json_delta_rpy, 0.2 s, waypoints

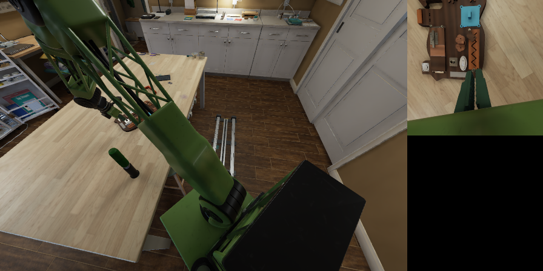R 797 123 99, 12 -33 -94, -94 -33 -1, 6. Base. Camera -3 145 710, 48 -41 -78, -65 -76 0

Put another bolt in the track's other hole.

{"arm": {"position": {"x": 1.0, "y": -0.7, "z": -33.9}, "grip": 0.00}, "base": {"forward": -0.5, "left": 0.8, "turn_left": 0.0}}
